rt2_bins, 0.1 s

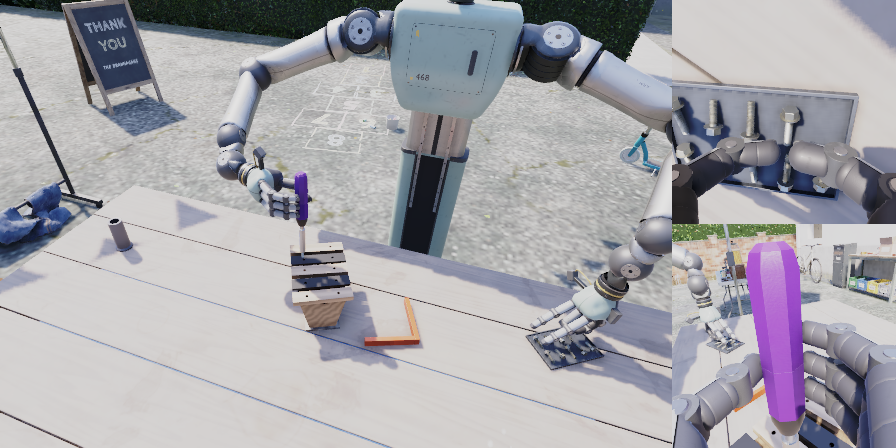R 538 -241 297, 34 94 -2, 94 -34 0, 21, tips 0 -21 145, 23 18 146, 0 18 146, -23 18 146. L 453 438 25, 7 -13 -99, -51 85 -15, 5, tips 0 12 129, 23 -102 129, 0 -10 131, -23 -102 129. Base. Camera 1213 66 807, -75 -24 -61, -33 94 3

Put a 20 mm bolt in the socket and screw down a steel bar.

0 127 128 124 128 128 128 242 128 128 128 128 128 128 128 128 128 128 128 128 128 128 128 128 128 128 245 128 128 128 128 128 128 128 128 128 128 128 128 128 128 128
